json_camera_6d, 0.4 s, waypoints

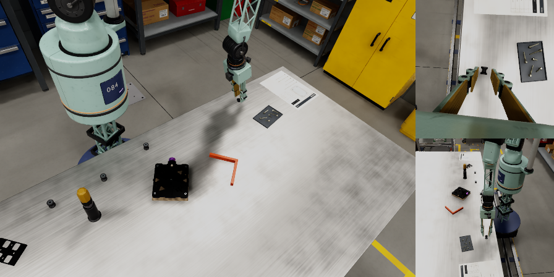R 173 -233 1473, 16 49 86, 57 67 -48, 40. Base. Camera 1011, 9 -64 -76
{"arm": {"position": [0.173, -0.233, 1.473], "rotation": [0.809, -0.563, 0.167, 0.566, 0.669, -0.483], "gripper": 0.040}, "base": [0.000, 0.000, 0.000]}

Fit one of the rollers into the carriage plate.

{"arm": {"position": [0.173, -0.231, 1.483], "rotation": [0.814, -0.555, 0.171, 0.558, 0.668, -0.491], "gripper": 0.040}, "base": [0.000, 0.000, 0.000]}
